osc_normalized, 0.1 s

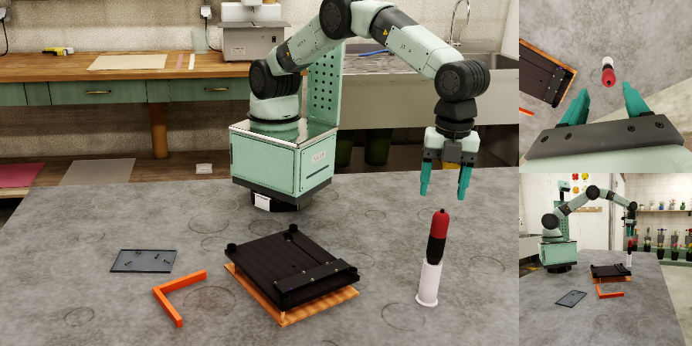R 206 554 275, 0 -2 -100, -41 91 -1, 60. Camera 1141 841 712, -71 -58 -40, -63 78 0

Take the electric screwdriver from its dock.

[-0.007, 0.003, -0.013, 0.000, 0.000, 0.000, -0.28]
